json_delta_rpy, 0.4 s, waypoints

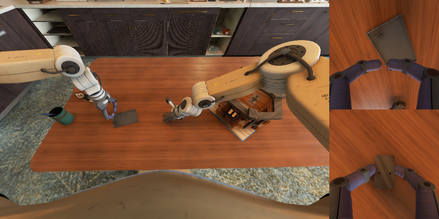R 433 -20 42, 35 35 -87, 71 -71 0, 27, tips 0 -21 145, 0 22 146. L 413 271 100, 1 -9 -100, 99 -11 2, 8, tips 0 13 130, 0 -11 131. Base. Head 0 55. Camera 94 1 597, 57 0 -82, 0 -100 0

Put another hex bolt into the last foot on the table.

{"right": {"position": {"x": -0.1, "y": 0.1, "z": 0.5}, "grip": 0.10, "thumb": {"thumb_x": 0.0, "thumb_y": 25.1, "thumb_z": -11.0}, "index": {"index_x": 0.0, "index_y": -39.0, "index_z": -21.0}}, "left": {"position": {"x": -2.1, "y": 6.8, "z": -22.6}, "rotation": {"roll": 5.6, "pitch": 4.0, "yaw": -29.1}, "thumb": {"thumb_x": 0.0, "thumb_y": -1.0, "thumb_z": 0.0}, "index": {"index_x": 0.0, "index_y": 0.1, "index_z": 0.2}}, "base": {"forward": 0.0, "left": 0.2, "turn_left": 0.0}, "head": {"pan": 0.1, "tilt": 0.0}}
